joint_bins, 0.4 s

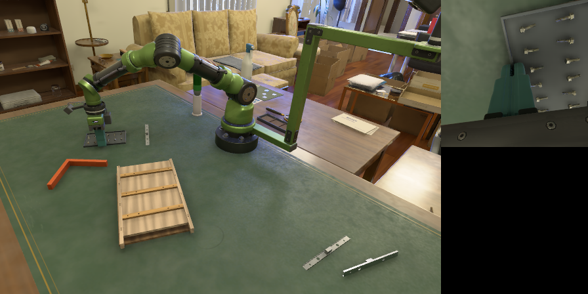R joints 9 56 -44 81 23 71 127, 413 -294 775, 0 1 -100, -47 -88 -1, 3. Camera 721 629 1331, -60 -60 -53, -73 69 5

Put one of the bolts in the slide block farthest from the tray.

129 131 126 125 129 132 136 0
